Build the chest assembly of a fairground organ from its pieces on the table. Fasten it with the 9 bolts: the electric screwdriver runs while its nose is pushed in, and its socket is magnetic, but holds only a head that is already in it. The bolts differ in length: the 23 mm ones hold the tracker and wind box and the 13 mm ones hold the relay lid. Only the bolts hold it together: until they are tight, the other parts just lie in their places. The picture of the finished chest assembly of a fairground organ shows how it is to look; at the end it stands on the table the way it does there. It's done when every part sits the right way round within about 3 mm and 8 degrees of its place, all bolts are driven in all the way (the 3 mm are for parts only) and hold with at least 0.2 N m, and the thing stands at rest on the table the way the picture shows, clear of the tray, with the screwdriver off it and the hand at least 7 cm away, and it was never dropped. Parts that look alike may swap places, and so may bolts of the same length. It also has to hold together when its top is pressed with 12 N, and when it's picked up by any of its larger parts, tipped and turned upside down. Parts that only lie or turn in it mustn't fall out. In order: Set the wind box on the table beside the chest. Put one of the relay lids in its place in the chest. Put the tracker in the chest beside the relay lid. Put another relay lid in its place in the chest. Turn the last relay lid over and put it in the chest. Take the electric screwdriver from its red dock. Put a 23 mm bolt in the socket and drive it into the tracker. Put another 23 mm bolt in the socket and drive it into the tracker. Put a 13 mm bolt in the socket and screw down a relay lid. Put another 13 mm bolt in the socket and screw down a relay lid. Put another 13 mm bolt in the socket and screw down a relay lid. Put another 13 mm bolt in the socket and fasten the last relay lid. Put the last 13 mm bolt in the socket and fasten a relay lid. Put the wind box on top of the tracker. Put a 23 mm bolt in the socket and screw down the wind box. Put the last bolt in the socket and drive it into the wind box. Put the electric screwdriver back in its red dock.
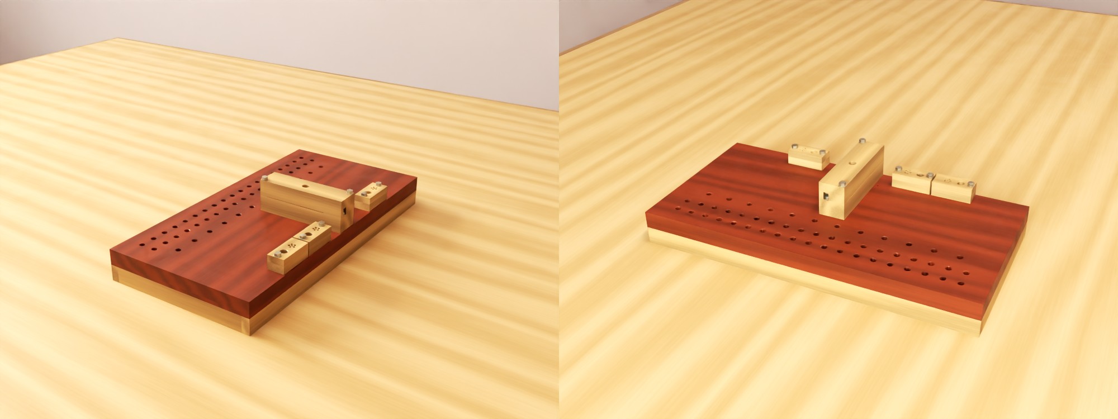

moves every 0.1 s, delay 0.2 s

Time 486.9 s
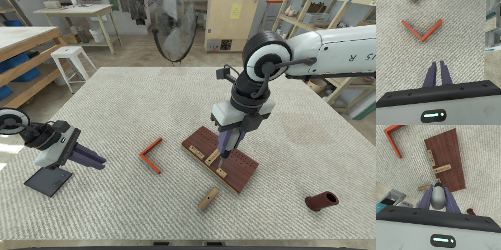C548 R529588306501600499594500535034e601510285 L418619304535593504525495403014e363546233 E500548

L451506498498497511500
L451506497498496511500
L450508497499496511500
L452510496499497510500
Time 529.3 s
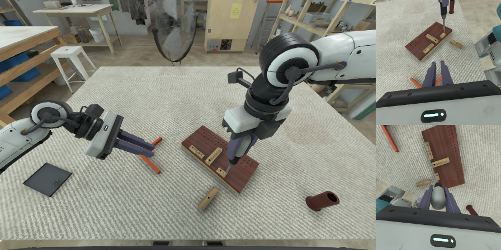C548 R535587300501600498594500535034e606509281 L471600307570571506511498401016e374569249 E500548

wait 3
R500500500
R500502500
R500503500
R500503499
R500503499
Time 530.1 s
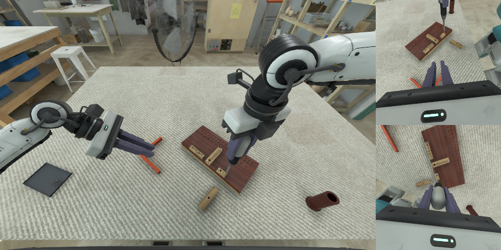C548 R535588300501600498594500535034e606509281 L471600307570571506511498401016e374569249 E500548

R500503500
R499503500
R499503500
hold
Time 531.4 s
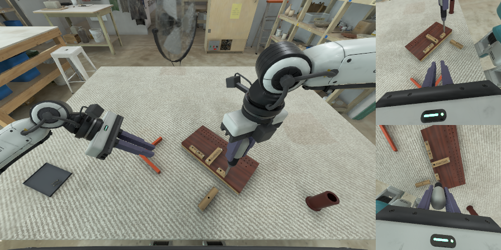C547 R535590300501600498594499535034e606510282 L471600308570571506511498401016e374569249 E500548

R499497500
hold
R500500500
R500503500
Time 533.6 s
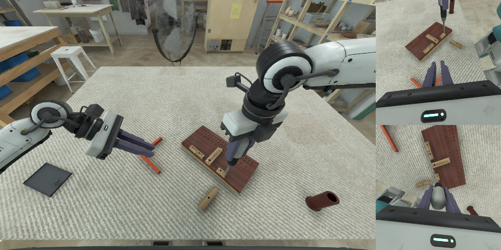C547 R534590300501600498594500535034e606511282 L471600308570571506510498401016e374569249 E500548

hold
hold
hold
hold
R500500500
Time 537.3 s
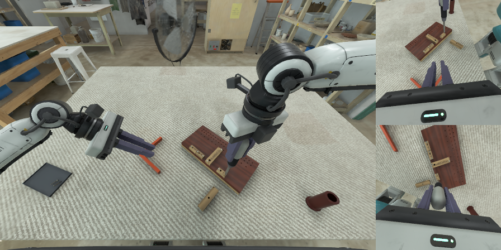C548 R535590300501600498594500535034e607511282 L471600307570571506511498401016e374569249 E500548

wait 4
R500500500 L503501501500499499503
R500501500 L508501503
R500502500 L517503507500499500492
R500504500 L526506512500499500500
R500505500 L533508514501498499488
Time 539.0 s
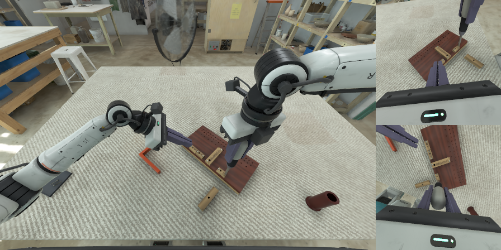C547 R534592300501600498594500535034e606512282 L505608322572569511517498402003e397582269 E500548

L534509515500497498500
L527512512
L517517508
L509520505
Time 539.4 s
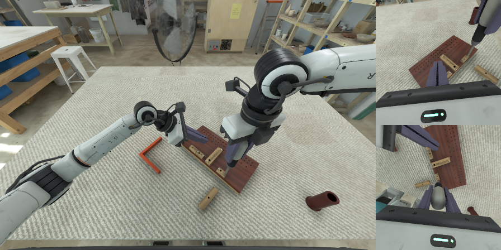C547 R534592300501600498594500535034e606512282 L521612329573567513520497402003e411585276 E500548

L503521502501499500500
L500519501
L500515500
L500511500e503506495
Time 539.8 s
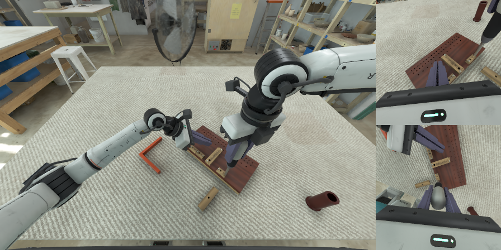C547 R534592300501600498594500535034e606512282 L524621331573567514521498402003e415588276 E500548

L500507501
L500505501
L500505501
L501505500
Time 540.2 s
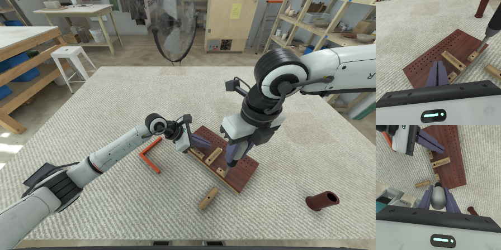C547 R534592300501600498594500535034e606512282 L524625331573567514521498402003e416590274 E500548

L501504500
L500504500
L500503500
L500502500
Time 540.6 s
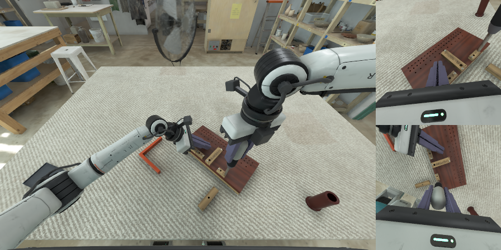C547 R534592300501600498594500535034e606512282 L525627331573567514521498402003e417591273 E500548

hold
hold
hold
hold
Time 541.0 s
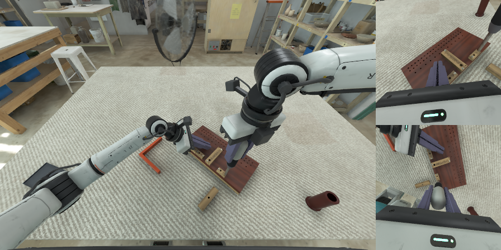C547 R534592300501600499594500535034e606512282 L525627331573567515521498402003e417591273 E500548

hold
hold
hold
hold
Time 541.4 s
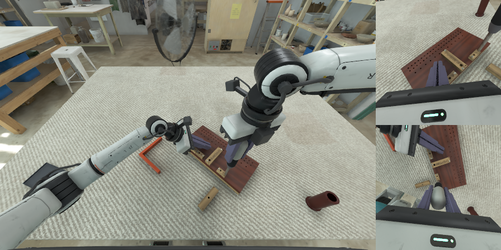C547 R534592300501600499594500535034e606512282 L525627331573567515521498402003e417591273 E500548

hold
R500503500
hold
R500504500
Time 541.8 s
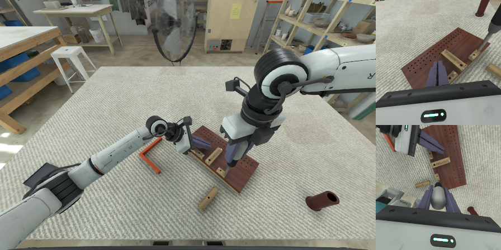C547 R534592300501600499594500535034e606512282 L525627331573567515521498402003e417591273 E500548

hold
hold
R501503500
Re500499499
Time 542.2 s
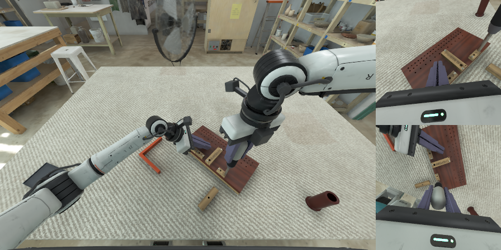C547 R534592300501600499594499535034e606512283 L525627331573567515521498402003e417591273 E500548

hold
R500503500
hold
R501504500
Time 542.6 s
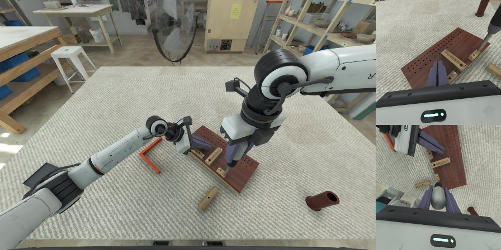C547 R534592300501600499594500535034e606511282 L525627331573567515521498402003e417591273 E500548

hold
hold
R500504500
hold
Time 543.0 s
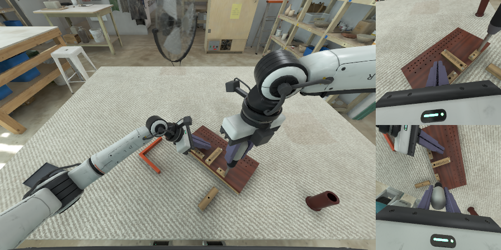C547 R535593300501600499594500535034e606512282 L525627331573567515521498402003e417591273 E500548

hold
hold
hold
hold
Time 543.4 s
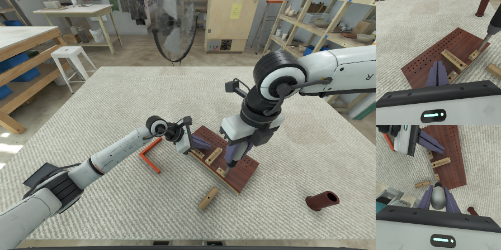C547 R534593300501600499594500535034e606511282 L525627331573567515521498402003e417591273 E500548

hold
R500504500
hold
R501504500
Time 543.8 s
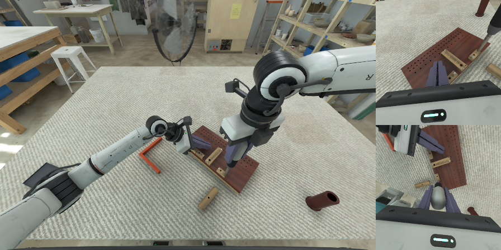C547 R534593300501600499594500535034e606512282 L525627331573567515521498402003e417591273 E500548

R501504500
hold
hold
hold
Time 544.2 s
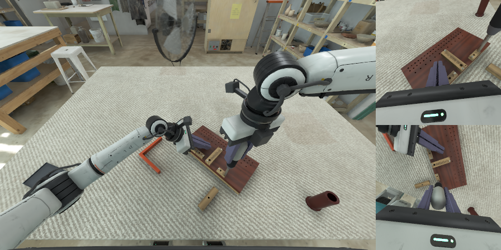C547 R534593300501600499594500535034e606512282 L525627331573567515521498402003e417591273 E500548

R500504500
hold
hold
hold
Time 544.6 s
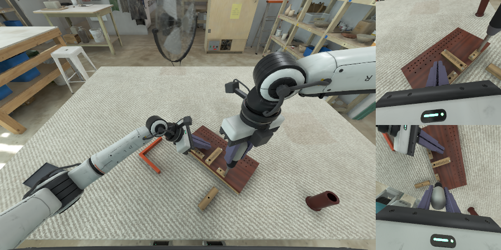C547 R534593300501600499594500535034e606512283 L525627331573567515521498402003e417591273 E500548

hold
hold
hold
hold
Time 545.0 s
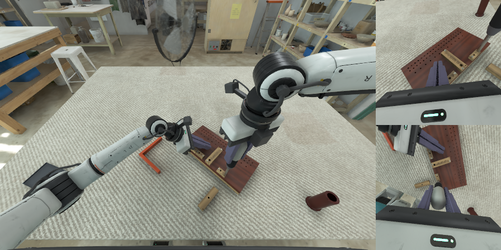C547 R534593300501600499594500535034e606512283 L525627331573567515521498402003e417591273 E500548

hold
hold
hold
hold
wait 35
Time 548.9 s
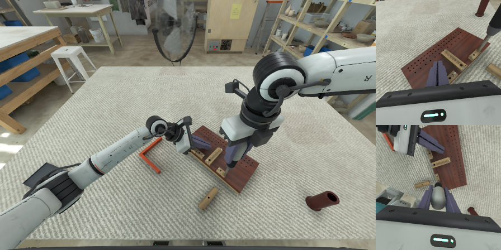C547 R534593300501600499594500535034e606512283 L525627331573567515521498402003e417591273 E500548

hold
hold
hold
hold
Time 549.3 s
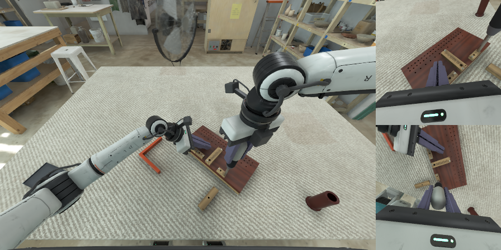C547 R534593300501600499594500535034e606512283 L525627331573567515521498402003e417591273 E500548

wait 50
R500503500
R500502499
R500501500500499500500
R500500500500498500500
R500498500500498500500
R500495500500498500500
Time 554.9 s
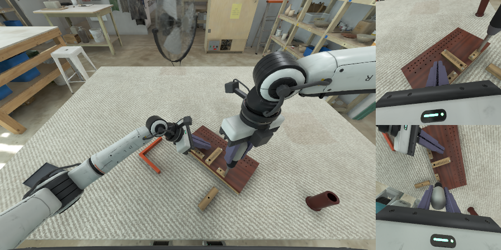C547 R534593300501600499593499536034e606512283 L525627331573567515521498402003e417591273 E500548

R501489500
R501482500
R502480501
R505481502 L499501500
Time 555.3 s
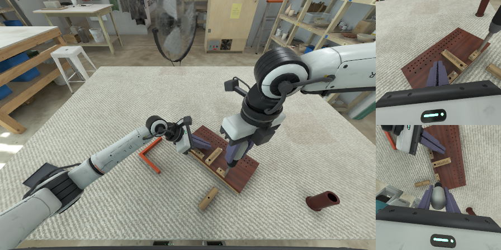C548 R534591300501600499592499538034e606511282 L525627331573567515521498402003e417591273 E500548

R513482503500503500500 L499498500
R523483506500506500500 L499494500
R533484509500508500500e523501477 L500488500
R540485510500509500500 L500484500501501500500
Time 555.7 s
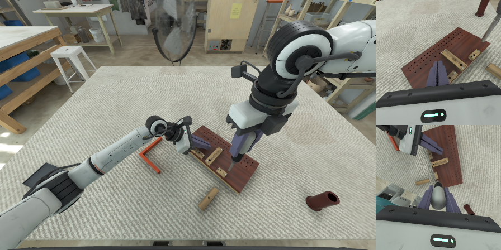C548 R537583301501600499593499536034e609508278 L524627331573567514521498402003e417591273 E500548

R542486511500510500500 L500483496504505503500
R543485512500510500500 L499483491508509506500
R543485512500510499500e517505477 L499485486512514509500
R543485511500511499500 L500487481516520512512
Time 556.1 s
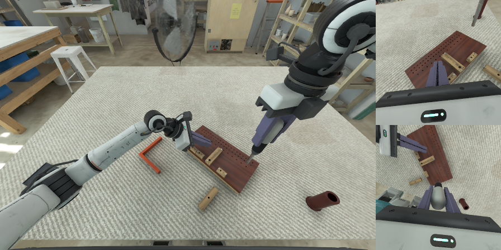C548 R554576305500600499597500523034e619511268 L524620331572568514518501402003e416588275 E500548

R541487510500510499500 L499491477518524514500
R537489509500508499500 L498495476518525514531
R528492507500506499500 L498499477518527514500
R517495505500504499500 L498501477517528514518
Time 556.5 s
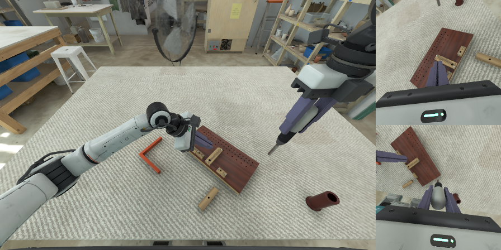C548 R573570310500600498600500508034e626514258 L524616322563577512488524404003e415582281 E500548

R508497503500502500500 L498502477515528514500
R503498501500501500500 L498503476514529514500
L498504476512530513500
L498504476511530513500
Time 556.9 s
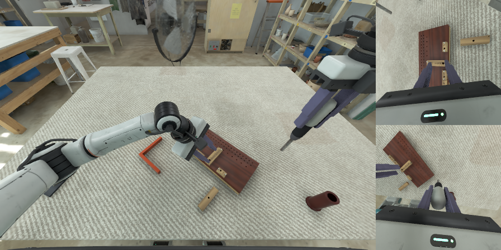C548 R581568312500600498600500502034e628516255 L522616311550586510445540427042e417575286 E500548

L498504476510531513500
L498504476509532512500
L497505476508532512500e519489508
L497505476507532512500
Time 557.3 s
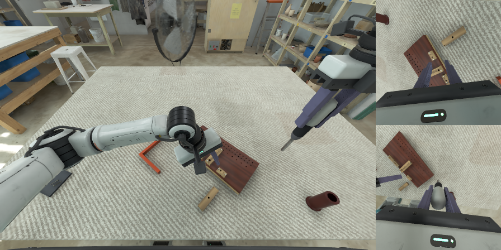C548 R582568313500600498600500501034e628516255 L520619300535593506412535468042e423568292 E500548

L497504476505532512500
L497504477504533512500
L498506478502532512500
L498507479501530511500
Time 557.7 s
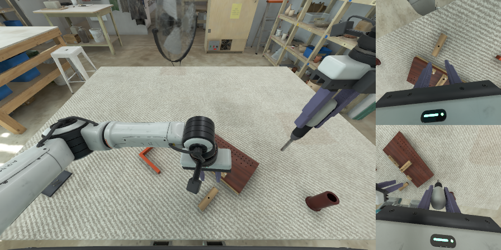C548 R581568313500600498600500501034e628516255 L518621290520598503403519518042e432563296 E500548

L498509482500525508500
L499511488500518506500
L500510493500511504500
L500508496
